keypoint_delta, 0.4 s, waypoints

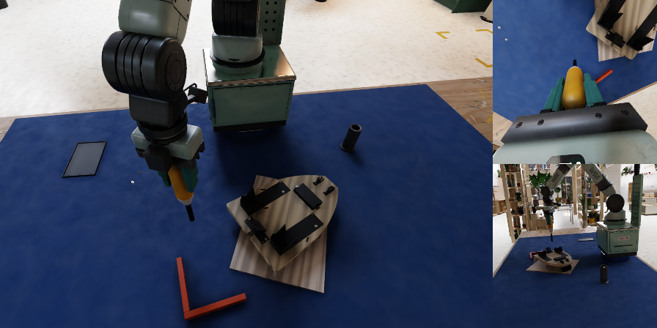R -115 385 293, 0 100 0, 96 0 -28, 35. Camera 633, 1 75 66, 100 -2 0

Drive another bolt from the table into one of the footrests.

R364530582533499492465500505
